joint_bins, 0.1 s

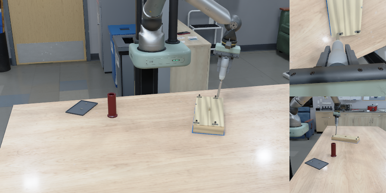R joints 8 49 58 104 -50 64 92, 460 260 190, -4 -10 -99, -35 -93 11, 35. Torso joints 563. Base. Camera 2040 -420 771, -90 17 -39, 19 98 0

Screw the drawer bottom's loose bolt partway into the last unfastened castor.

128 128 128 128 128 128 128 3 128 128 128 128
